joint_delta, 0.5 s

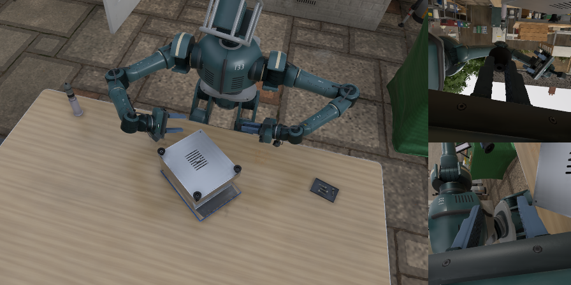R joints 85 45 -74 83 -27 92 -11, 418 -110 299, -53 76 -37, 51 -6 -86, 48. L joints 104 80 -113 124 -12 52 -101, 327 142 253, -10 -97 -21, 98 -14 16, 16. Torso joints 320. Base. Camera 1210 154 1332, -58 -9 -81, -23 97 6

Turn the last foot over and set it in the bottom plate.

R432462485535647435651500 L296298620465906362207484
